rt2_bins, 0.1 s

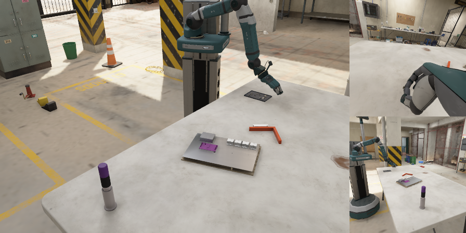R 234 580 64, -30 42 -85, 81 58 0, 0, tips 18 38 106, 20 51 108, 7 43 68. Base. Camera 1959 603 815, -81 -33 -48, -36 93 -4

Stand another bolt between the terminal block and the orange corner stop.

0 133 127 128 128 128 126 255 128 128 128 128 128 128 128 128 128 144 128 137
